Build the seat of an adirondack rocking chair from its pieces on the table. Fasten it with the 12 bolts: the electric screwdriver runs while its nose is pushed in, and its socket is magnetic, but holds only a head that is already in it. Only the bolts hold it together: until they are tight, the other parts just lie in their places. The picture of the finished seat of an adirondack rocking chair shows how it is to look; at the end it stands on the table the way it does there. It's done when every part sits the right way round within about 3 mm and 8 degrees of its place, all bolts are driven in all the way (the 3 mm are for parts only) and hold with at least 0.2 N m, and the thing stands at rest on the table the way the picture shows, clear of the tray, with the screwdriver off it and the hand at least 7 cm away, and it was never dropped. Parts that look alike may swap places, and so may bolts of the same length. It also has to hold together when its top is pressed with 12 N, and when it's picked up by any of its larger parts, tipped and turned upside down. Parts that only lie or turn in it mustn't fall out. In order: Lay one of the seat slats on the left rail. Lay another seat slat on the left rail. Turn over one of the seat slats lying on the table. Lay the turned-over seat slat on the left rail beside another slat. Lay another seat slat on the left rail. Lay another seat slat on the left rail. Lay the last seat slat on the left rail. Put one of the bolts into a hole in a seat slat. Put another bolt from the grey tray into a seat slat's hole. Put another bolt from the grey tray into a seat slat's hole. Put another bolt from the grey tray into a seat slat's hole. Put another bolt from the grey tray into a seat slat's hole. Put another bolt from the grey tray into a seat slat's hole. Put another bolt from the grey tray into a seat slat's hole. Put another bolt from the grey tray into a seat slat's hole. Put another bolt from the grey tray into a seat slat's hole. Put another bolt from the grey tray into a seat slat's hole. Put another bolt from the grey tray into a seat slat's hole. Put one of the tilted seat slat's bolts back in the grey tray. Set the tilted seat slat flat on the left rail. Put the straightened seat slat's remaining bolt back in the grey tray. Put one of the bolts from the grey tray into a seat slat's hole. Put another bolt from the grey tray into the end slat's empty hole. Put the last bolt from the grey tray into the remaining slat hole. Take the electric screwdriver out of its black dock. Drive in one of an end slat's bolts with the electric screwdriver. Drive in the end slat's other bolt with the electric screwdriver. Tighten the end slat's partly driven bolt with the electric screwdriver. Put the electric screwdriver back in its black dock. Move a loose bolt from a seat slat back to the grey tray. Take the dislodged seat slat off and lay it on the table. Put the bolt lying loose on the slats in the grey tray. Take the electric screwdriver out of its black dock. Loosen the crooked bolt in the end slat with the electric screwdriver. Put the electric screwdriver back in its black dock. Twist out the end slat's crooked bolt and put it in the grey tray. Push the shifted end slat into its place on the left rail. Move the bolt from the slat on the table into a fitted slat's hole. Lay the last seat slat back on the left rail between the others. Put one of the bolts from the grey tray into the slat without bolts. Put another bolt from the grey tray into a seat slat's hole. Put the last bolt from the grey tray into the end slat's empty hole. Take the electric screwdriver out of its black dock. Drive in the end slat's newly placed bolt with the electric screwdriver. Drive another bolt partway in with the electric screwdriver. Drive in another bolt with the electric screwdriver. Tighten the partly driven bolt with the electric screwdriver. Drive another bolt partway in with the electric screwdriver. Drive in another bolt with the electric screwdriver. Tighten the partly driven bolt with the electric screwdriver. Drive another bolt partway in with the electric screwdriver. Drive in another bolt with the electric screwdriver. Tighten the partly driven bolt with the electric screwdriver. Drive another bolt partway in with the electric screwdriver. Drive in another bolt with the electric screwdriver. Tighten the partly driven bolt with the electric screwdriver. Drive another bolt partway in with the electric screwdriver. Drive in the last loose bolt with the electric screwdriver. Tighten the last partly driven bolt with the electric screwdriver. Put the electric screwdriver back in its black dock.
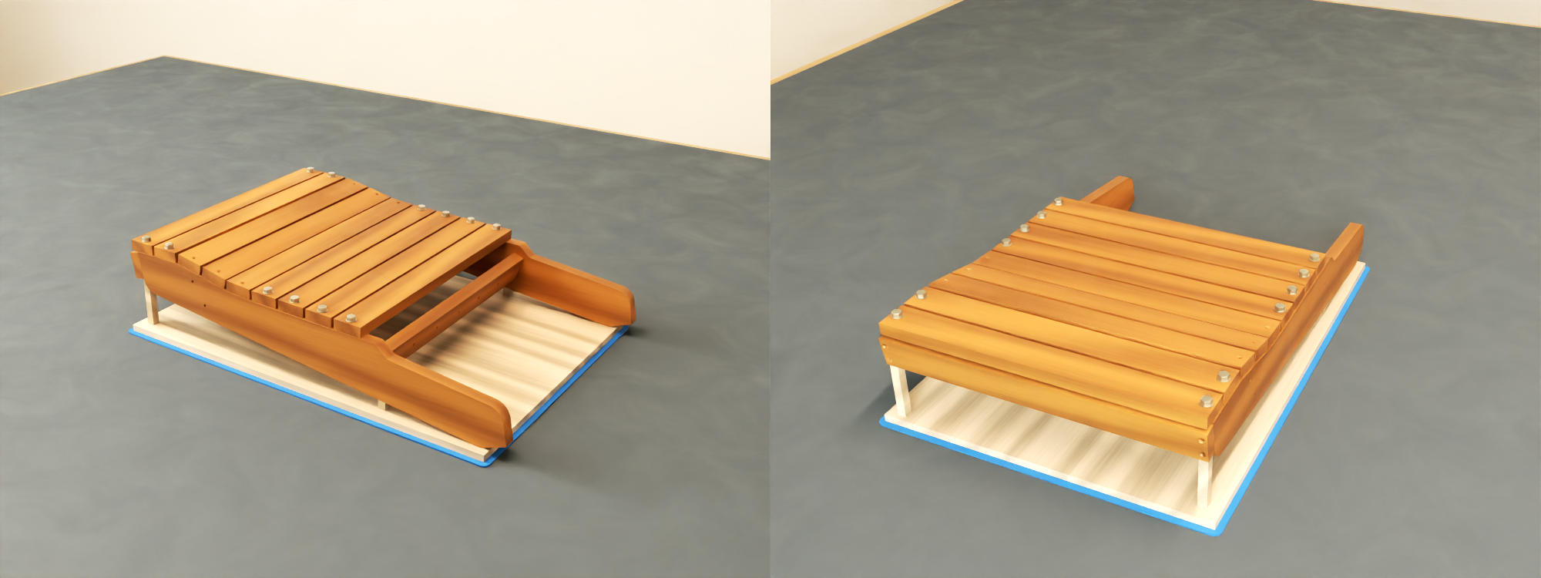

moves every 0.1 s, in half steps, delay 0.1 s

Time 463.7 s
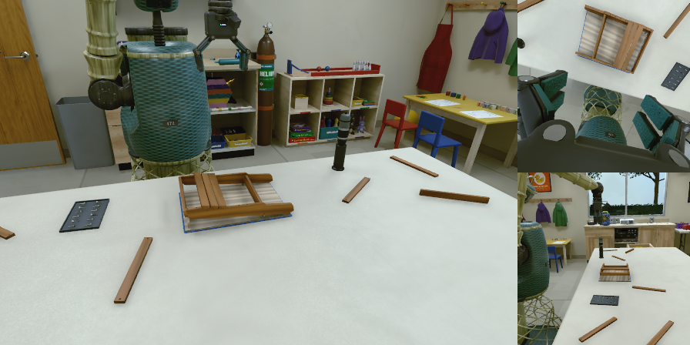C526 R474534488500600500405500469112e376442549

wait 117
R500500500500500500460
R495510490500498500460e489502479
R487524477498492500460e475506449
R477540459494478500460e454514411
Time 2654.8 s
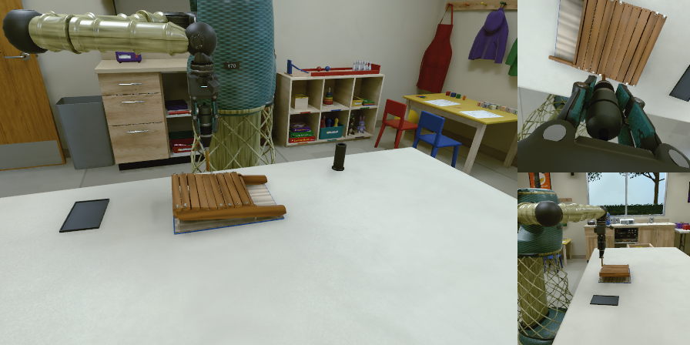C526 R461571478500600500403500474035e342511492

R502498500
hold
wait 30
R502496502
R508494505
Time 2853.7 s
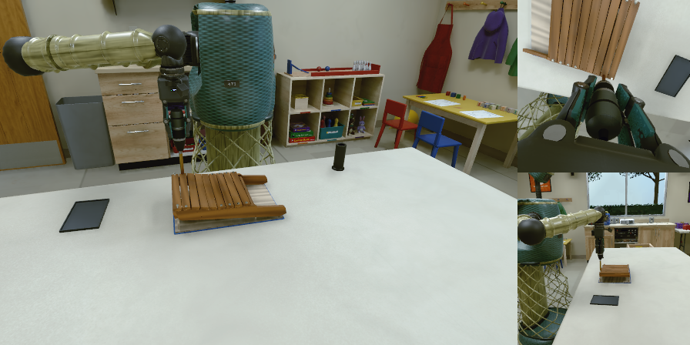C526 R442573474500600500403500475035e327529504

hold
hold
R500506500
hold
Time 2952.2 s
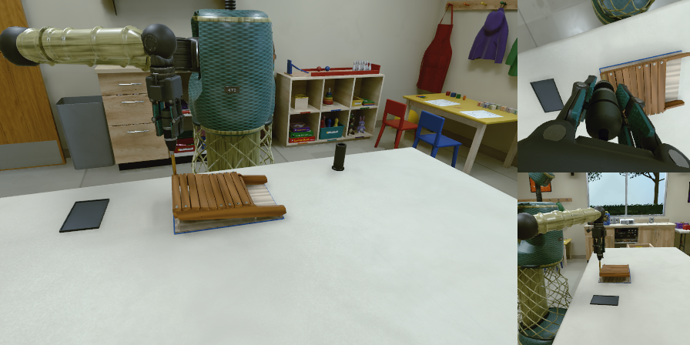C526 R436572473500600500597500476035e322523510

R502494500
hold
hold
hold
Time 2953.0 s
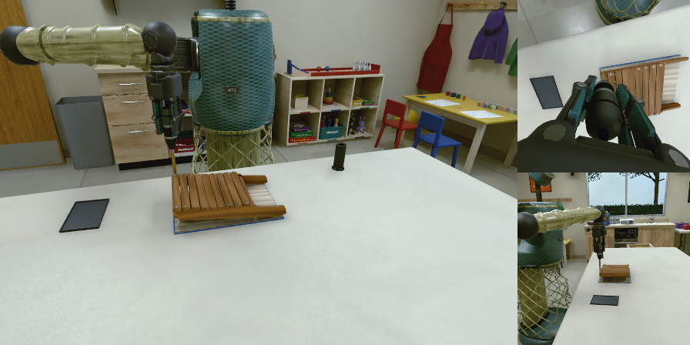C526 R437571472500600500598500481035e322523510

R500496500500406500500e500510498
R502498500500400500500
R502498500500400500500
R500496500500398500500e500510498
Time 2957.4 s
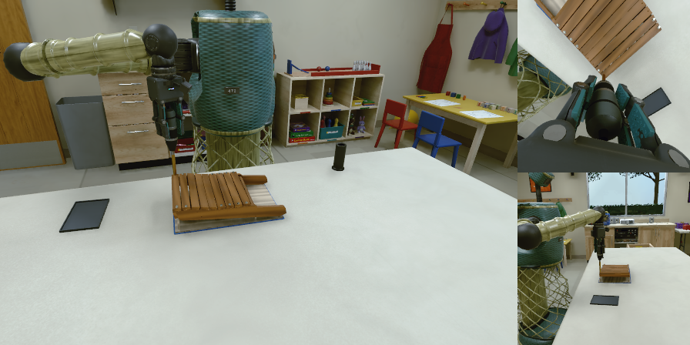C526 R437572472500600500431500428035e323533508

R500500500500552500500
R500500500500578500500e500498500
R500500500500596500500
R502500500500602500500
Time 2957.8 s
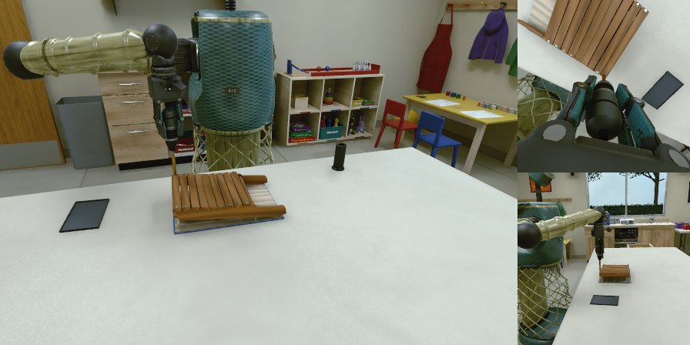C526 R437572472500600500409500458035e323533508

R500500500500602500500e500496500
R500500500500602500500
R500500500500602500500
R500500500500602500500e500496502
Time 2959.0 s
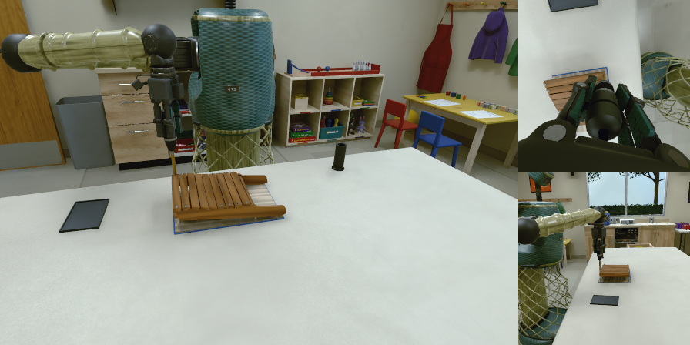C526 R436572472500600500528500596035e322528509

R500500502500602500500e500494502
R502500502500600500500
R502500502500602500500e500496500
R502500502500602500500
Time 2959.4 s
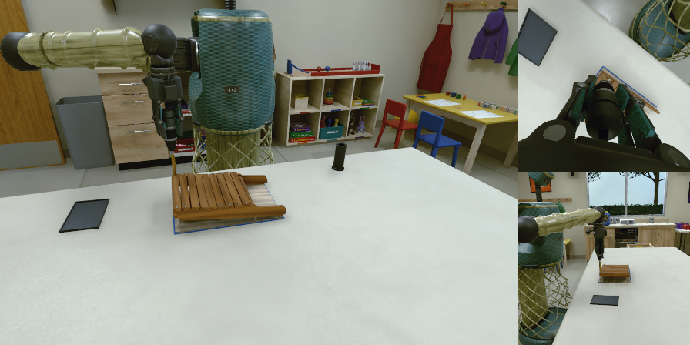C526 R436573473500600500582500557035e322526509

R502500500500594500500
R500500500500574500500e500498502
R500500500500550500500
R500500502500524500500
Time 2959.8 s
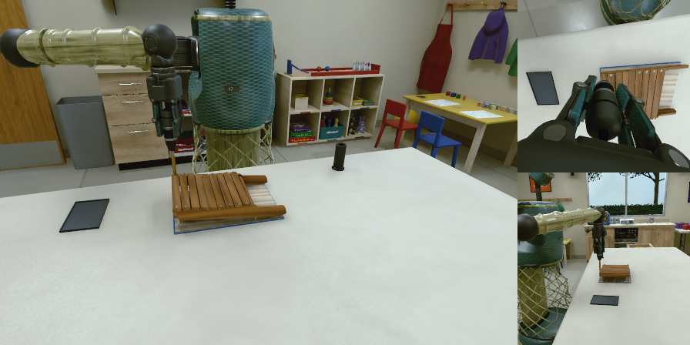C526 R436573473500600500599500484035e322524510

hold
hold
hold
hold
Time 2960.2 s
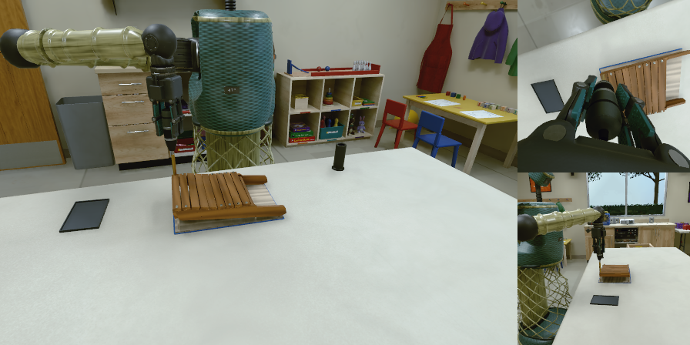C526 R436572473500600500596500474035e322524510

hold
hold
hold
hold
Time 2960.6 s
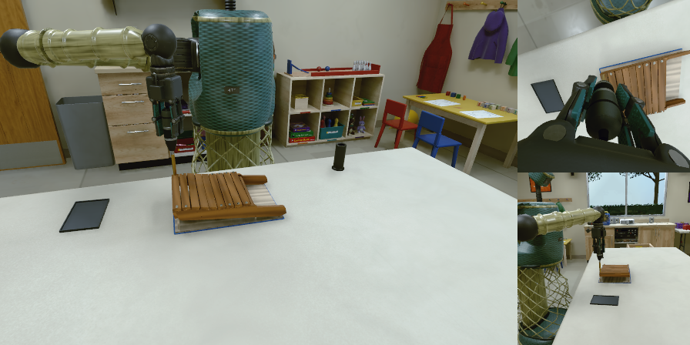C526 R436572473500600500597500474035e322524510

hold
hold
hold
hold
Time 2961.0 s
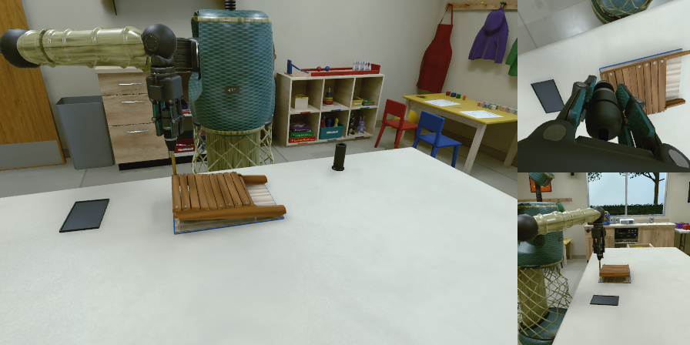C526 R436572473500600500597500474035e322524510

hold
hold
hold
R502496500500498500500
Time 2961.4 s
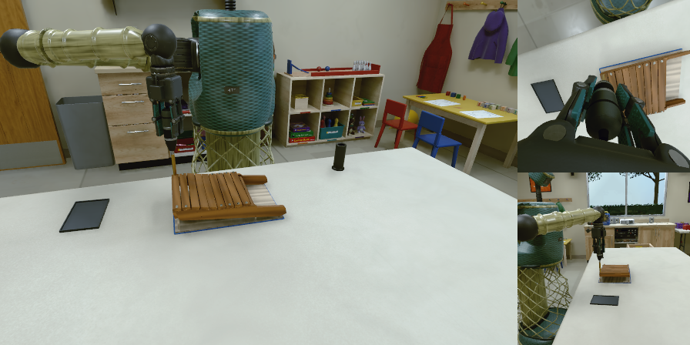C526 R436572473500600500597500474035e322524510

R502494500500494500500
R502488500
R500486500
R500488500500500500500
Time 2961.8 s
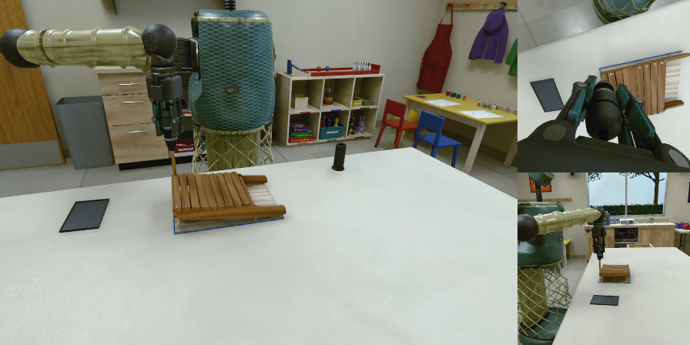C526 R436572473500600500597500476035e322524510

hold
R502498500
hold
hold
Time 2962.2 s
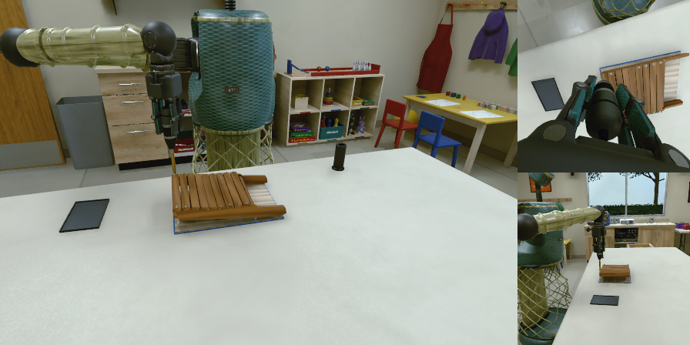C526 R436571473500600500597500476035e322523510

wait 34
R502494500500498500500
R503484492500488500500
R507476484500474500500
R511480477500456500500
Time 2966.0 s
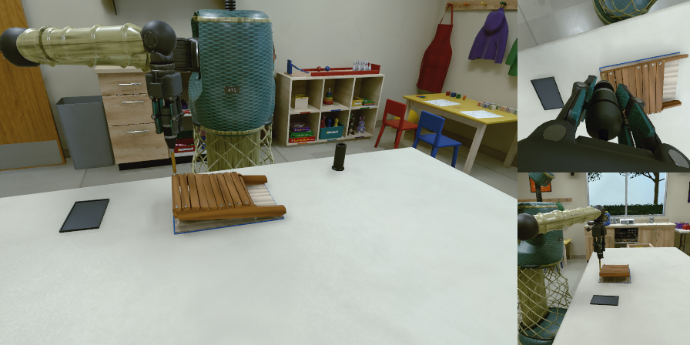C526 R437570472500600500598500480035e323523509

R510490475500442500500e515506485
R510496475498436500500
R508498475498434500500
R510496475500434500500
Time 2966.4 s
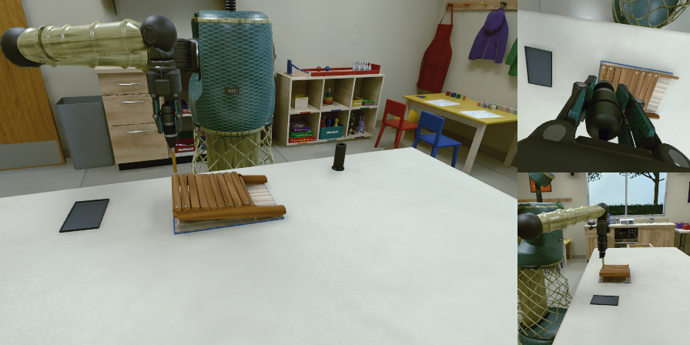C526 R438568467500600501599500514035e326523506

R510498475500436500500e515510485
R510498475500436500500
R508498473500434500500
R510496475498434500500
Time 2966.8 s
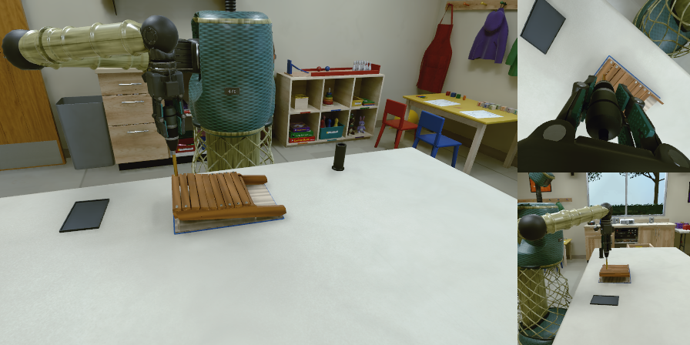C526 R440568461500600501577500563035e329525503

R512498475498434500500e515510485
R510498475500434500500
R508498473500434500500
R510498475500434500500
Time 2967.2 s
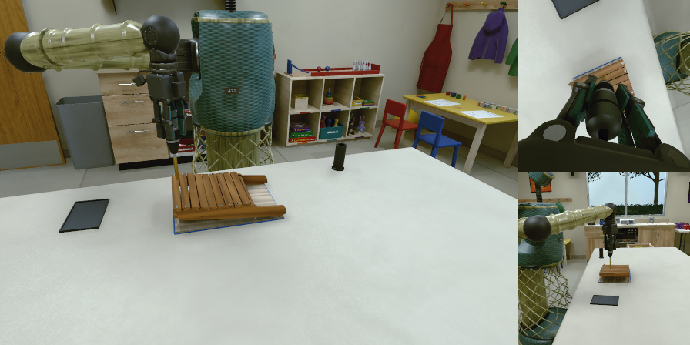C526 R442568455500600500537500593035e332526500

R510496475500436500500e515508487
R510496473498436500500
R510496475498436500500
R510496475500434500500
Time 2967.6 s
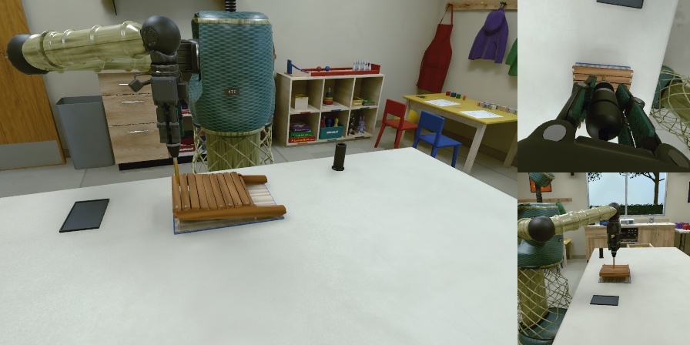C526 R444568449500600500489500599035e335527497

R511496477500434500500e515508487
R510498475500434500500
R510498475500434500500
R510498475500434500500
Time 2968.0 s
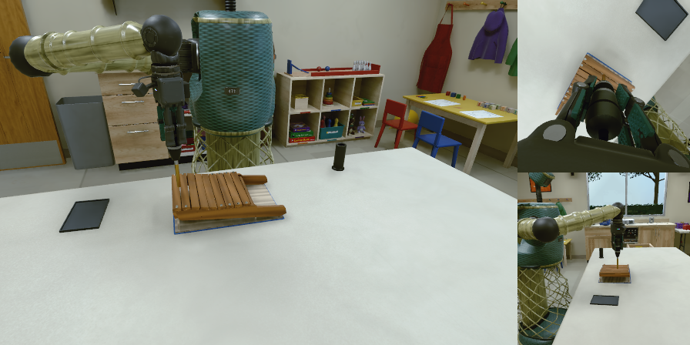C526 R446568444500600500443500582035e339528495

R510496475498434500500e515506489
R508496475498436500500
R508498475500436500500
R508496475500434500500
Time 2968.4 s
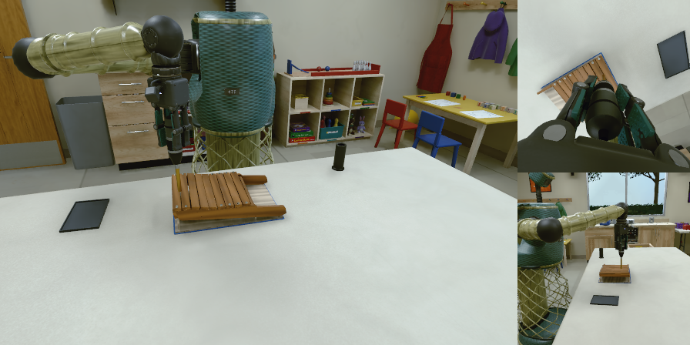C526 R448568438500600500411500545035e342529492

R510498475500434500500e515506489
R510498475500436500500
R510500475500440500500
R510504473498454500500
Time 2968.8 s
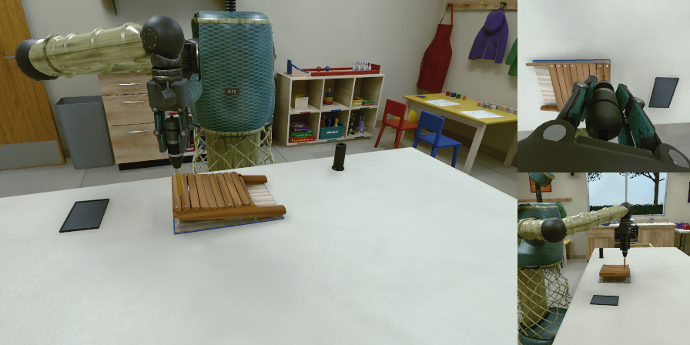C526 R450568433500600501400500498035e346529489

R509508477498472500500
R505506488
R504500498500496500500
R502496502
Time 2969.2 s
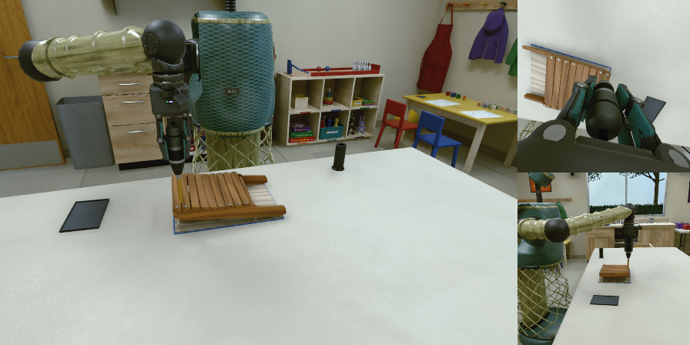C526 R452570428500600500403500475035e349530488

hold
hold
hold
hold
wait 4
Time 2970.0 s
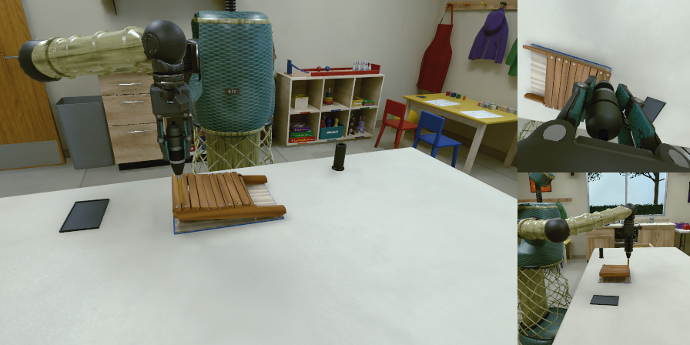C526 R452570428500600500403500474035e349530488

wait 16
R498496498
R492492495
R488494493
R488500495
R492506495e496512502
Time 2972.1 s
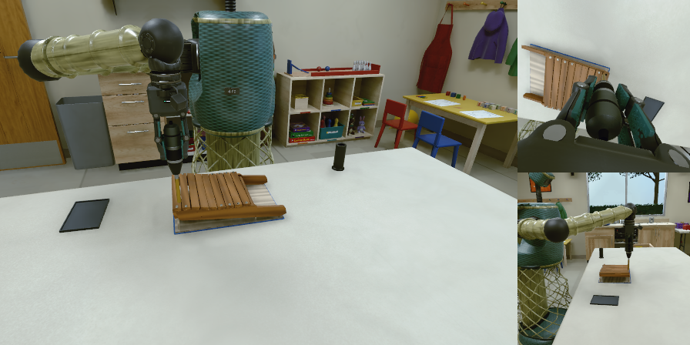C526 R451569427500600500403500474035e348529488

R498506498
R500504500
R500500502
hold
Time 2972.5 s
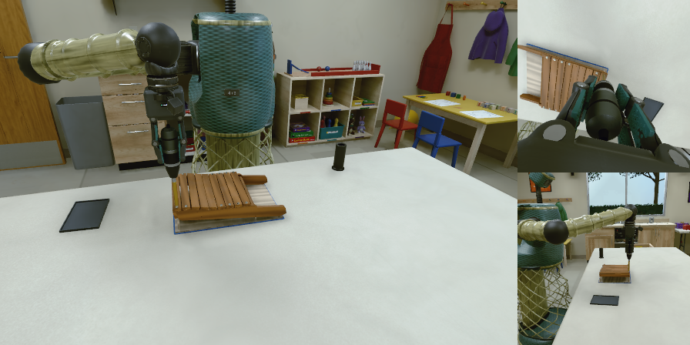C526 R449571426500600500403500474035e348531488

hold
hold
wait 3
R502498500
R502500500
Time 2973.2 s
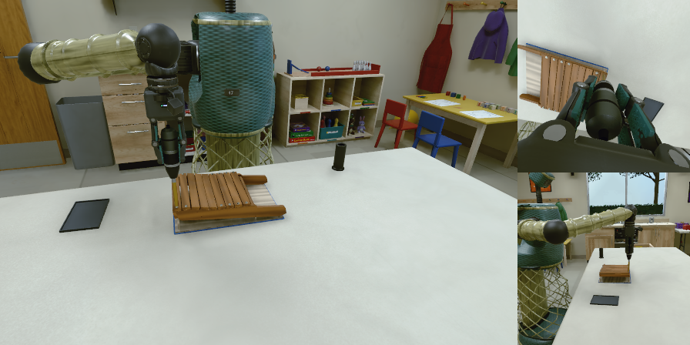C526 R449571426500600500403500474035e348531488

R502500500
R502500498
hold
R504500502
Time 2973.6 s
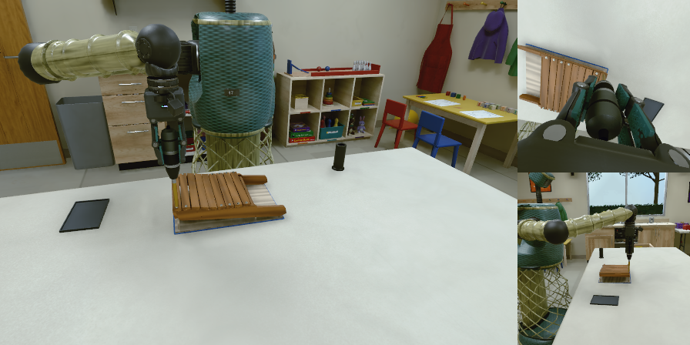C526 R449571426500600501403500474035e348532488

hold
R502500504
R500500504
R498500504
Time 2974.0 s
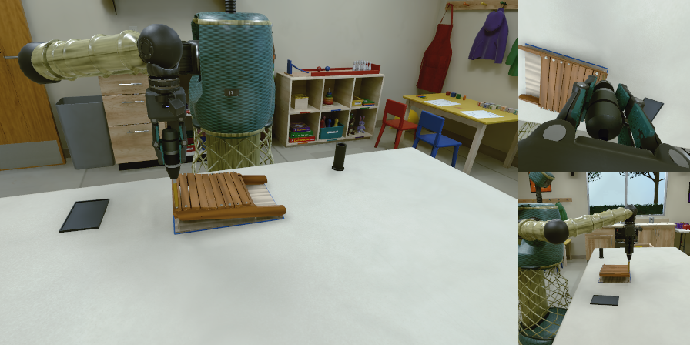C526 R449571426499600500403499474035e348531488

R496500500
hold
R500498498
R502498498
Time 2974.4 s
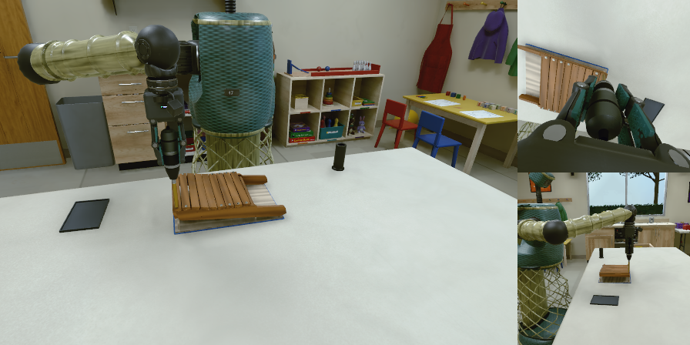C526 R449572426500600500403500474035e347532489

R504498498
R504500500
hold
R500500504
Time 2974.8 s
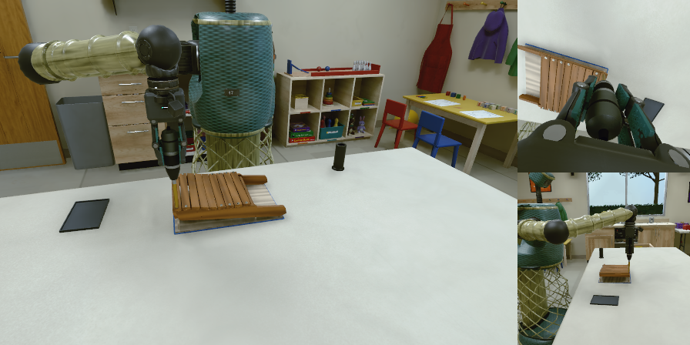C526 R449572426500600500403500474035e348532488

hold
R500502500
hold
R500504500
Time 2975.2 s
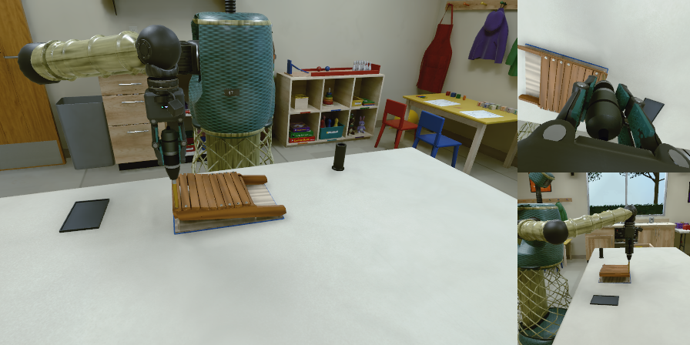C526 R449572426500600500403500474035e348532488

R500506502
hold
hold
hold
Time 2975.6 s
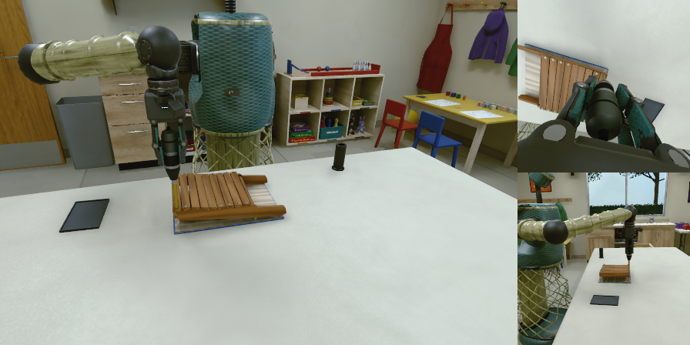C526 R449572426500600500403500474035e348532489

hold
hold
R500504500
R500506500
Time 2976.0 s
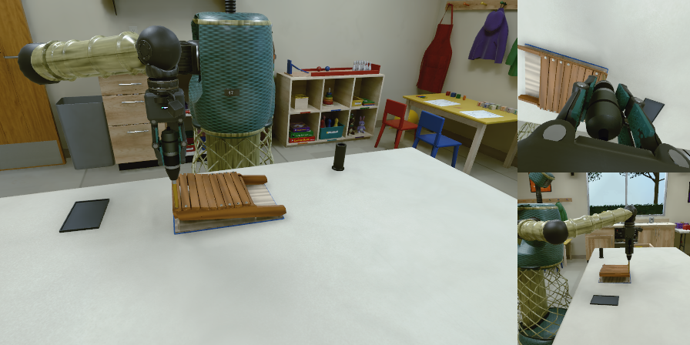C526 R449572426500600500403500474035e348532489

R502508500
R502508500
hold
R500506500
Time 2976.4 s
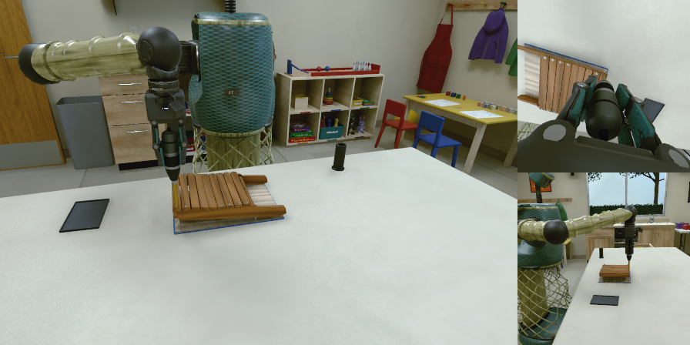C526 R449573426500600500403500474035e348532488

hold
hold
hold
R502506500
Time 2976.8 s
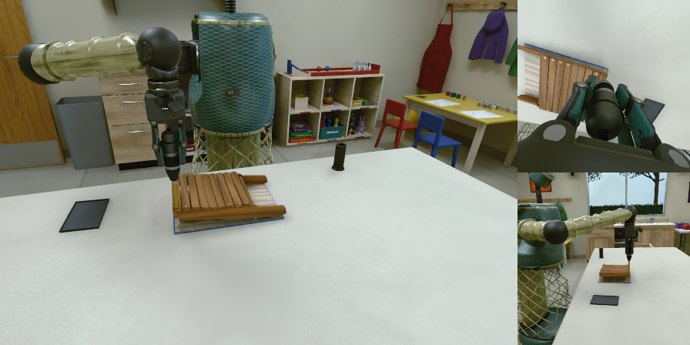C526 R449573426500600500403500474035e348532488

hold
R500508500
hold
hold
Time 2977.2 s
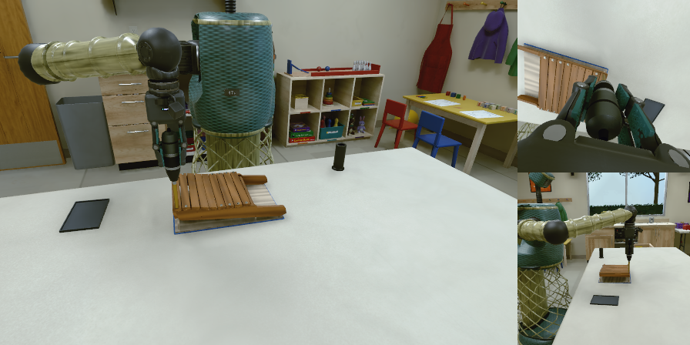C526 R449573426500600500403500474035e348532488

hold
R502506500
hold
hold
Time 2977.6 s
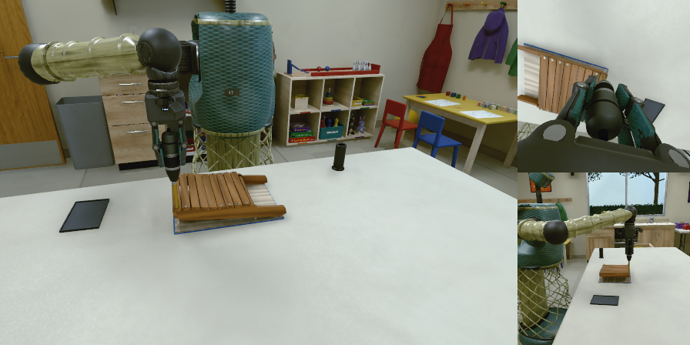C526 R449573426500600500403500474035e348532488

R500506500
hold
hold
hold
